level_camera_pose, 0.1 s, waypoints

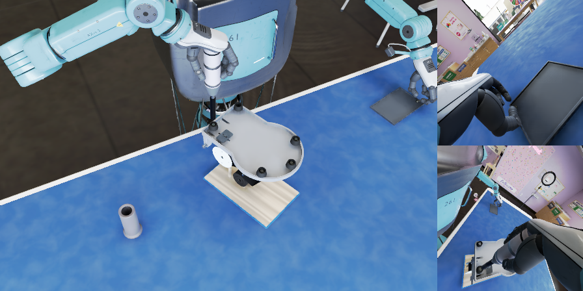R -15 613 694, 4 100 4, 99 -5 10, 27, tips 7 28 123, 25 68 125, 6 71 125. L 635 965 963, 5 100 -8, -47 9 88, 7, tips 18 -31 106, 18 -62 108, 7 -43 74. Base. Camera 980, 0 78 63, 100 0 0
R496653424504600504599495510027t500500500i500500500m500500500 L659741491505600492453509588007t500500500i500500500m500500500 B500500500

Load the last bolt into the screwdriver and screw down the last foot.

R496653424504600505599496509012t504517495i498493498m500491497 L659744491505600492454509588006m500500499 B501500500
